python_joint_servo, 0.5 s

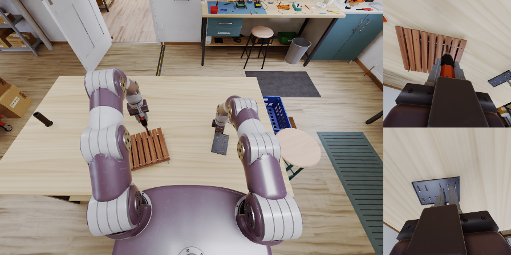R joints -4 78 10 59 0 33 -76, 552 -150 824, 0 0 -100, 99 -17 0, 12. L joints 12 58 5 78 0 40 8, 542 285 970, -2 0 -100, 34 -94 0, 31. Torso joints 830. Base. Camera 14 2 1693, 55 1 -83, 2 -100 0
right.servo_j([-0.078, 1.357, 0.181, 1.029, 0.000, 0.572, -1.332])
right.gripper.move(0.012)
left.servo_j([0.201, 1.006, 0.087, 1.354, 0.000, 0.696, 0.143])
left.gripper.move(0.031)
torso.move(0.830)
base.move(0.000, 0.000, 0.000)

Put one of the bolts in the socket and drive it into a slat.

right.servo_j([-0.078, 1.358, 0.181, 1.028, 0.000, 0.573, -1.331])
left.servo_j([0.199, 1.005, 0.091, 1.358, -0.001, 0.684, 0.145])
left.gripper.move(0.000)
